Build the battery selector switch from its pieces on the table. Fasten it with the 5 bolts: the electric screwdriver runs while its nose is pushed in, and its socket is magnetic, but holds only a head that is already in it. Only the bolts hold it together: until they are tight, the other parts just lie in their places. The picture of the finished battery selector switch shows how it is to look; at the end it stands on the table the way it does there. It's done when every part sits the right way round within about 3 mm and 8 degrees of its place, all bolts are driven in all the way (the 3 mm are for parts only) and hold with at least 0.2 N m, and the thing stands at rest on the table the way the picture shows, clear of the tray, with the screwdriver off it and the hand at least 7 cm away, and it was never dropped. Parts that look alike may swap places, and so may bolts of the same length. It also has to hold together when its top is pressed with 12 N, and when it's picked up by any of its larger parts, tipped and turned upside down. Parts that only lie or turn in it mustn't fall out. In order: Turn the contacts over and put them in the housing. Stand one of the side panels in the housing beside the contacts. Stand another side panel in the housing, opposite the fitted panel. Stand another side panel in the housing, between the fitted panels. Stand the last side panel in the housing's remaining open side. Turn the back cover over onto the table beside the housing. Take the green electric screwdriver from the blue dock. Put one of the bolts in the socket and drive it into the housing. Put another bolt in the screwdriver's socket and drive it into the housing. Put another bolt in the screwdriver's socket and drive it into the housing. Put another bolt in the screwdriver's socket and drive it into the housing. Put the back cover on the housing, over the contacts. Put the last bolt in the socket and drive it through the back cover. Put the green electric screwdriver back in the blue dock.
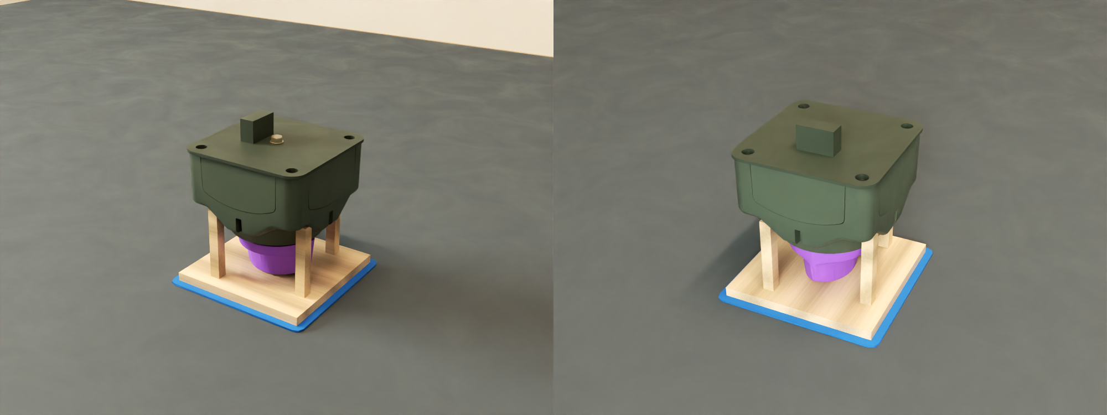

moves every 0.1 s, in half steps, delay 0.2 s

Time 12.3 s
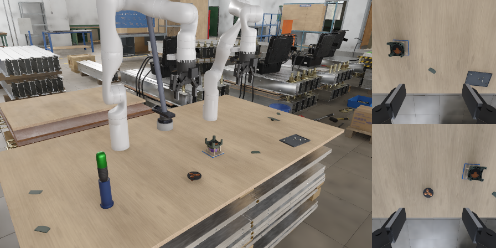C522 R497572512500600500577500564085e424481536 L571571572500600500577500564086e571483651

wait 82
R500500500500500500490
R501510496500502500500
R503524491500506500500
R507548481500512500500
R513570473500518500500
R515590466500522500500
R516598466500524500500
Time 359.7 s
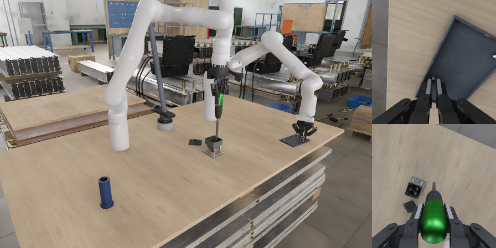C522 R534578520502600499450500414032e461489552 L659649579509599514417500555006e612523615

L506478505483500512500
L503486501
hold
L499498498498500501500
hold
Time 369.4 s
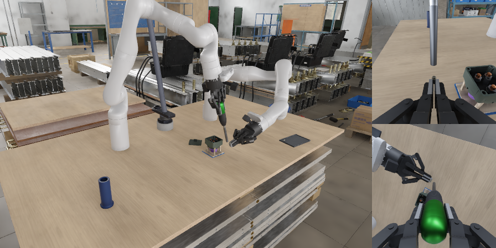C522 R536587518527595513453525415032e451485546 L553633528420537454450500587002e638565630

R518498509
R513504507
R508508506
R503506503
R501504502e504502507
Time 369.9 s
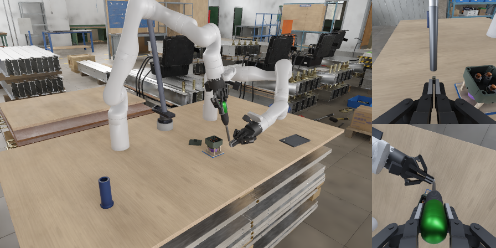C522 R539587520527595513453525415032e453486546 L553633528419538454450500587002e638565630

R500504500
R500504500
R500502500
R503502501
R502502499
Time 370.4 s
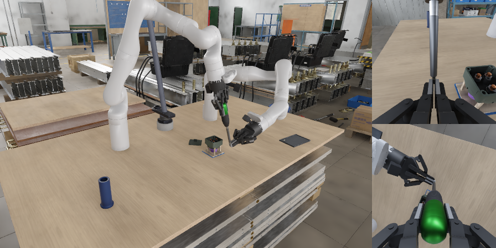C522 R539589520527595513453525415032e454487547 L553633528420537454450500587002e638565630

R500502500
R500504500
R501506502
R503508501
R503508503
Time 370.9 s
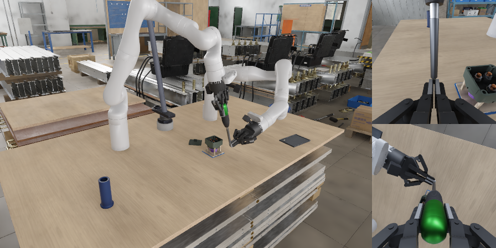C522 R540590520527595513453525415032e454487547 L553633528420538454450500587002e638565630

R503510503
hold
R501510504
R499508503
R498506501
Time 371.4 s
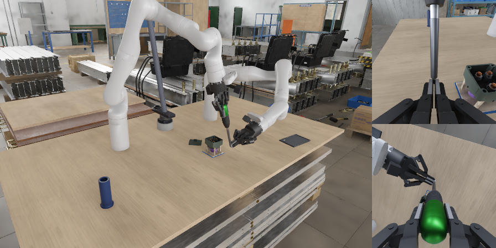C522 R540590520527595513453525415032e455487547 L554633528420538454450500587002e638565630

R502506499
R504504499
hold
R500502500
hold
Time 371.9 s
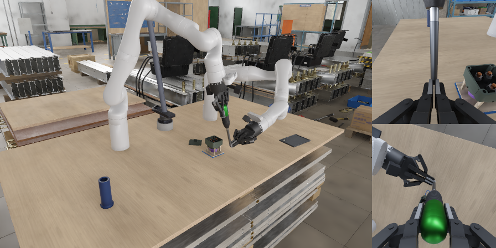C522 R540591520527595513453525415032e455487547 L553633528420538454450500587002e638565630

R500498500
R498498501
R497496499
hold
hold
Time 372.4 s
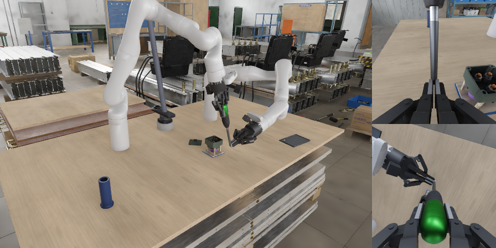C522 R540590520527595513453525415032e455487547 L553633528420538454450500587002e638565630

hold
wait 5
L500500500500500500514
L500500500500500500506
hold
hold
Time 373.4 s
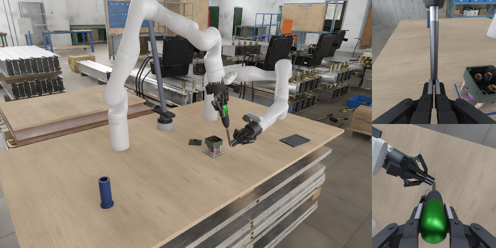C522 R540590520527595513453525415032e454487547 L553633528420538454450500587002e638565630

hold
hold
hold
hold
hold
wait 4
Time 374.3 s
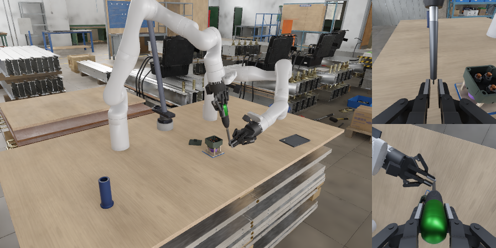C522 R540590520527595513453525415032e454487547 L553633528420538454450500587012e638565630

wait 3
R500496500
R497490499
R494480500
R489476512497500505500 L508496504
R487480531493500513500 L518492511
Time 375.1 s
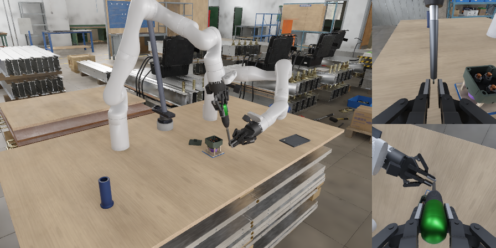C522 R540589520527595513453525415032e454487547 L553633528420538454450500587012e638565630

R486492557489500520500 L532484522
R483502572485500526500 L535480533
R481508575485500526500 L522484550
R483508566486500523500 L496492560
R488508542493500517500 L477498562
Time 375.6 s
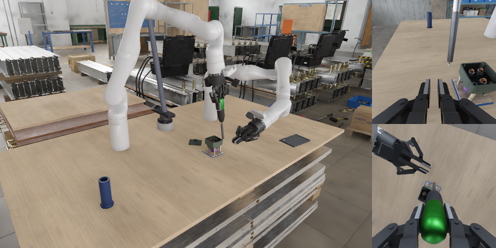C522 R536586530515599506451513414032e454486554 L559630532420538454450500587012e640562636

R494512523497500509500 L475502556
R500510506 L478504544
R499504504 L484504530
L492502515
hold
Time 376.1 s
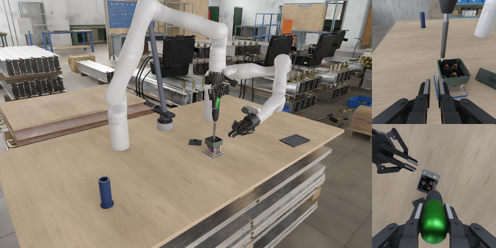C522 R533589540502600499449500414032e458488560 L555629547420538454450500587012e642560648

hold
hold
hold
hold
hold
hold
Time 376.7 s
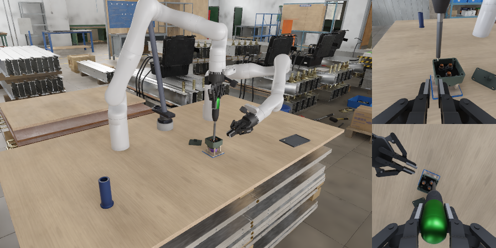C522 R533589540502600499450500414032e458488560 L554630549420538454450500587012e642560649

hold
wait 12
R500500500
R501504502
R499510503
R499514503
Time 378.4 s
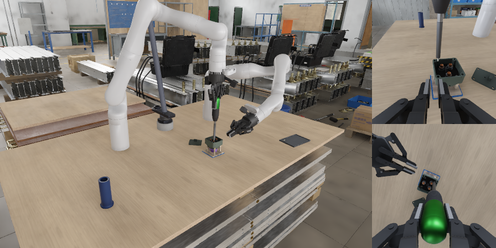C522 R533589540502600499450500414032e458488560 L554630549420538454450500587012e642560649

R500514500
R500512500
R500510500
R500506500
R500504500
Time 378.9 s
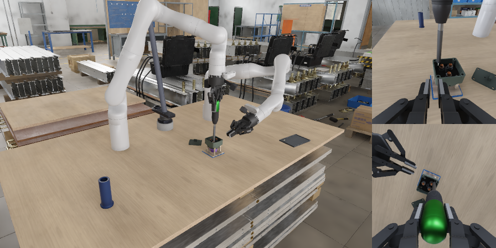C522 R533593540502600499450500414032e459488560 L554630549420538454450500587012e642560649

R499504498
R499504498
R501502496
hold
R504500499
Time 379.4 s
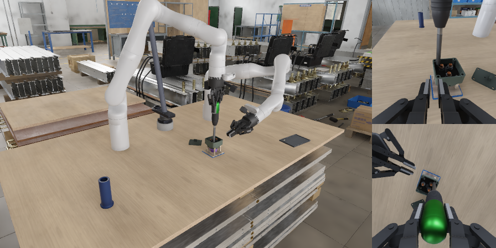C522 R533595540502600499450500414032e459488560 L554630549420538454450500587012e642560649

R503500501
R501500504
R498498507
R495498506499500498500
R494498502
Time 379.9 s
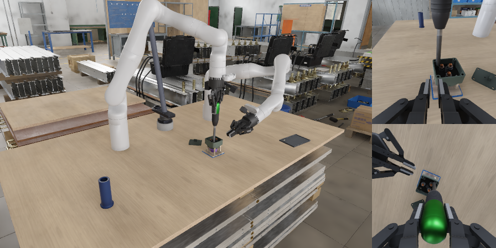C522 R533595540502600499449500414032e460489560 L554630549420538454450500587012e642560649

R495498497
R496498495
R500498494
R503498495
R505498496
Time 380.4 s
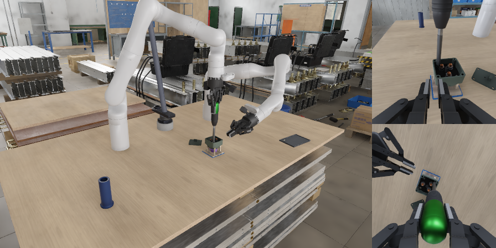C522 R532595540503600499450500414032e458488560 L554630549420538454450500587012e642560649

R506498498
R503500501
hold
R499502503
hold
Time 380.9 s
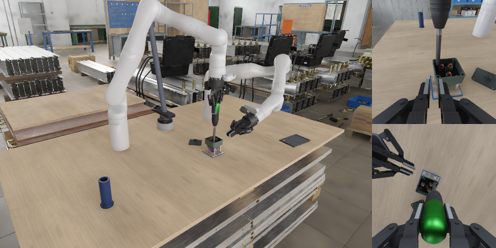C522 R533595540502600499449500414032e460489559 L554630549420538454450500587012e642560649

hold
hold
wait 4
R501496502
R499490503
R501488502
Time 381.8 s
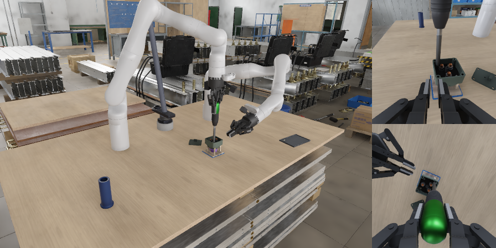C522 R533595540502600499449500414032e459488560 L554630549420538454450500587012e642560649

R500488500
R500496500
R500502500
R500504500
R499504498
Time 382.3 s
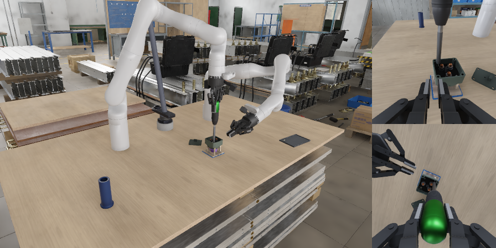C522 R533594540503600499450500414032e459488560 L554630549420538454450500587012e642560649

R503502495
hold
R504500501
R504498505
R500498506
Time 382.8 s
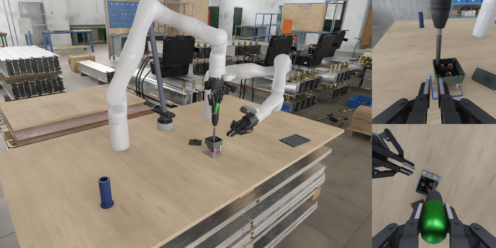C522 R533595540502600499450500414032e460488559 L554630549420538454450500587012e642560649

R497498505
R495496504
R496498501
R495498497
R496498495
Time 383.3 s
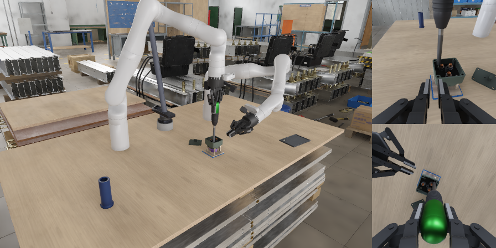C522 R533595541503600498449500414032e459488560 L554630549420538454450500587012e642560649

R500496494
R502498493
R505500496
R506500498
R503502501
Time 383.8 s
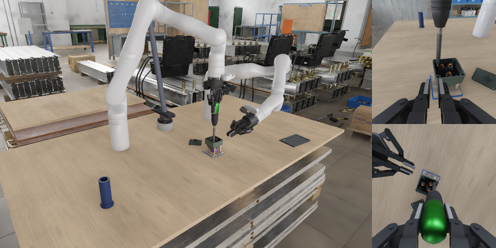C522 R532595540503600499450501414032e459488559 L554630549420538454450500587012e642560649

R499502503
R497502503
R498504501500500500500
hold
hold
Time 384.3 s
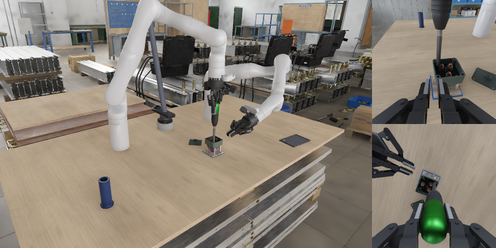C522 R533596540503600499449500414032e459488559 L554630549420538454450500587012e642560649

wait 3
R500500500 L497500499
R500502500 L491502497
R500506500 L481502493
R500508500 L473502487
R500510500 L469502482
